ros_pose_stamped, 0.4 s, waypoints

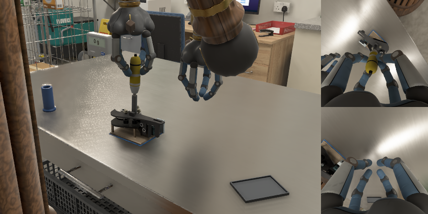R 664 -345 108, -1 0 -100, -34 -94 0, 28, tips 0 -24 179, 23 0 179, 0 23 179, -24 0 179. L 545 -152 213, 2 -3 -100, -85 52 -3, 18, tips 0 20 177, 24 -14 176, -10 -18 174, -12 12 173. Base. Camera -404 -375 488, 92 14 -37, 15 -99 1
right_pose: {position: {x: 0.6641, y: -0.3446, z: 0.1077}, orientation: {x: 0.985, y: -0.170, z: -0.003, w: 0.001}}
right_gripper: {position: 0.0276}
right_thumb: {thumb_x: 0.0000, thumb_y: -0.0237, thumb_z: 0.1792}
right_index: {index_x: 0.0231, index_y: -0.0003, index_z: 0.1788}
right_middle: {middle_x: 0.0001, middle_y: 0.0235, middle_z: 0.1785}
right_ring: {ring_x: -0.0239, ring_y: -0.0002, ring_z: 0.1786}
left_pose: {position: {x: 0.5448, y: -0.1523, z: 0.2129}, orientation: {x: 0.489, y: -0.872, z: 0.019, w: 0.001}}
left_gripper: {position: 0.0179}
left_thumb: {thumb_x: 0.0000, thumb_y: 0.0200, thumb_z: 0.1766}
left_index: {index_x: 0.0241, index_y: -0.0139, index_z: 0.1757}
left_middle: {middle_x: -0.0100, middle_y: -0.0175, middle_z: 0.1739}
left_ring: {ring_x: -0.0117, ring_y: 0.0119, ring_z: 0.1730}
base: {forward: 0.0000, left: 0.0000, turn_left: 0.000}

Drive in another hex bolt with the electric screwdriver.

right_pose: {position: {x: 0.6646, y: -0.3449, z: 0.1078}, orientation: {x: 0.985, y: -0.171, z: -0.004, w: 0.001}}
right_gripper: {position: 0.0274}
right_thumb: {thumb_x: 0.0000, thumb_y: -0.0240, thumb_z: 0.1789}
right_index: {index_x: 0.0238, index_y: -0.0002, index_z: 0.1787}
right_middle: {middle_x: 0.0001, middle_y: 0.0234, middle_z: 0.1787}
right_ring: {ring_x: -0.0241, ring_y: -0.0001, ring_z: 0.1784}
left_pose: {position: {x: 0.5436, y: -0.1515, z: 0.2090}, orientation: {x: 0.489, y: -0.872, z: 0.012, w: -0.001}}
left_gripper: {position: 0.0035}
left_thumb: {thumb_x: 0.0000, thumb_y: 0.0006, thumb_z: 0.1650}
left_index: {index_x: -0.0070, index_y: -0.0004, index_z: 0.1577}
left_middle: {middle_x: -0.0001, middle_y: 0.0074, middle_z: 0.1587}
left_ring: {ring_x: 0.0104, ring_y: 0.0000, ring_z: 0.1577}
base: {forward: 0.0000, left: -0.0001, turn_left: -0.001}
